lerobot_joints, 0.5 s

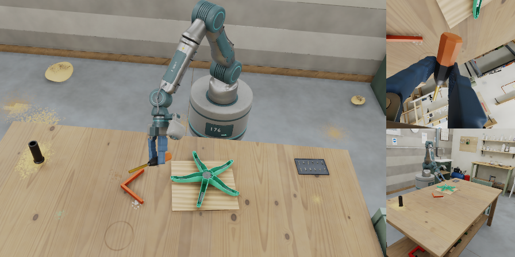R joints 34 24 113 -98 -29 116, 613 -255 215, 72 8 -69, 43 73 53, 31. Torso joints 110. Base. Camera 1503 -129 1283, -71 -1 -70, -6 100 6
{"j1.pos": 34.3, "j2.pos": 23.6, "j3.pos": 112.9, "j4.pos": -98.0, "j5.pos": -28.6, "j6.pos": 116.2, "grip.pos": 34, "t1.pos": 110.0, "forward.pos": 0.0, "left.pos": 0.0, "turn_left.pos": 0.0}

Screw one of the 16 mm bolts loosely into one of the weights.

{"j1.pos": 33.0, "j2.pos": 18.5, "j3.pos": 122.6, "j4.pos": -105.3, "j5.pos": -30.8, "j6.pos": 101.6, "grip.pos": 24, "t1.pos": 110.1, "forward.pos": 0.0, "left.pos": 0.2, "turn_left.pos": 0.0}
